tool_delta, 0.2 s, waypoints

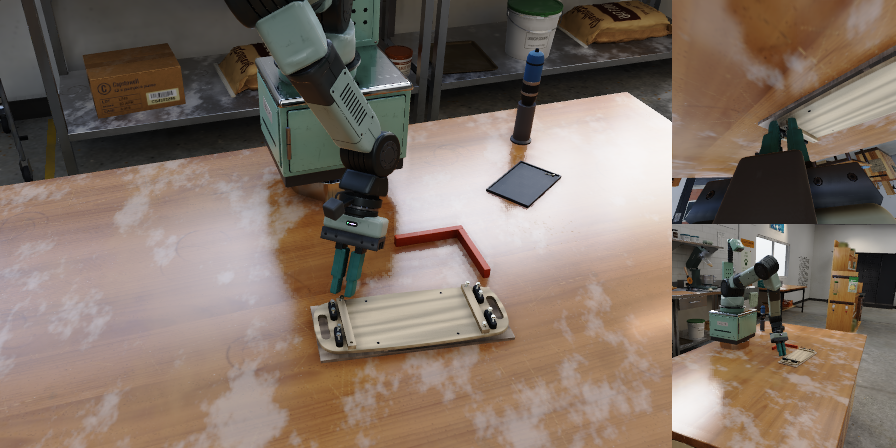R 14 741 835, -18 86 -47, 94 1 -35, 13. Camera 1541, 0 59 81, 100 0 0

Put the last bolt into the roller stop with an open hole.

R502507482502501496497
